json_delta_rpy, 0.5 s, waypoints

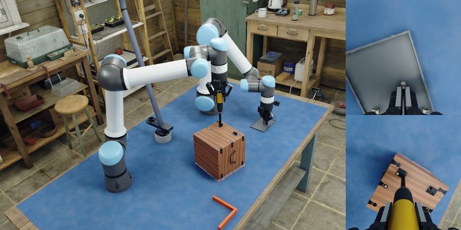R 386 54 378, 0 0 -100, 95 30 0, 29. L 447 453 31, 0 0 -100, 94 -35 0, 2. Camera 1166 -1089 1183, -59 60 -54, 75 65 -10

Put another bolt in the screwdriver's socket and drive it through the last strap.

{"right": {"position": {"x": 7.9, "y": -0.9, "z": 39.6}, "grip": 0.23}, "left": {"position": {"x": 0.7, "y": -70.3, "z": 57.7}, "rotation": {"roll": -6.6, "pitch": 13.6, "yaw": 22.6}, "grip": 0.00}}
